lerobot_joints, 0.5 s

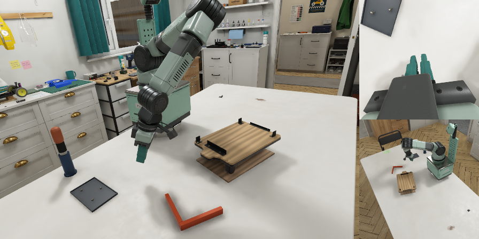R joints 5 61 -51 124 61 30 51, 200 -346 92, -27 -15 -95, -50 86 0, 11. Camera 717 -763 517, -57 71 -41, 80 59 -8
{"j1.pos": 5.5, "j2.pos": 61.1, "j3.pos": -51.3, "j4.pos": 124.2, "j5.pos": 61.4, "j6.pos": 29.8, "j7.pos": 50.7, "grip.pos": 12}

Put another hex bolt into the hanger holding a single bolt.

{"j1.pos": 13.1, "j2.pos": 71.1, "j3.pos": -56.1, "j4.pos": 114.0, "j5.pos": 59.2, "j6.pos": 41.9, "j7.pos": 69.5, "grip.pos": 12}
